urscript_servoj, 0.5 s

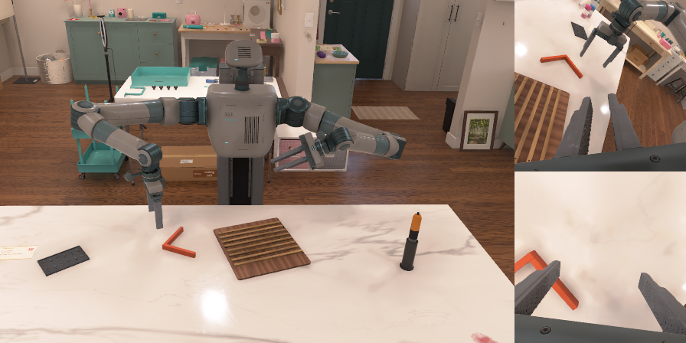R joints 107 62 -115 124 -88 77 129, 486 -332 827, -1 1 -100, -93 -36 0, 118. L joints 62 65 -49 129 -55 53 9, 449 120 1028, -1 -91 -42, -70 -29 65, 24. Torso joints 590. Base. Camera 1974 -41 1775, -89 5 -45, 5 100 3
servoj([1.8721, 1.0763, -2.0113, 2.1661, -1.5435, 1.3437, 2.2491]) # right
rq_move(21) # right
servoj([1.0872, 1.1295, -0.8622, 2.2550, -0.9538, 0.9173, 0.1555]) # left
rq_move(206) # left
set_torso([0.590])
set_base([0.000, 0.000, 0.0000])

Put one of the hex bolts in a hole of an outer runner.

servoj([1.8547, 1.0364, -1.9777, 1.7417, -1.4538, 1.3871, 1.7689]) # right
servoj([1.0826, 1.1309, -0.8633, 2.2567, -0.9552, 0.9144, 0.1510]) # left
set_torso([0.592])
set_base([0.000, 0.000, -0.0003])
